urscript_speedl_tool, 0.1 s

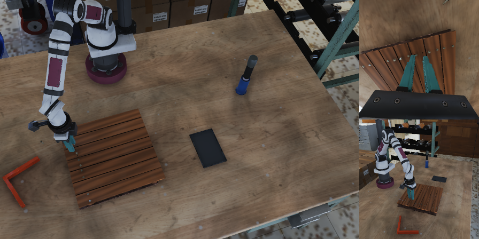R -280 1118 567, 6 100 2, -4 -2 100, 18. Camera 1210, 7 85 52, 100 -8 0

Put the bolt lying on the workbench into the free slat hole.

speedl(in_tool([0.055, 0.026, 0.004, -0.11, -0.22, 1.02]), a=5)
rq_move(198)
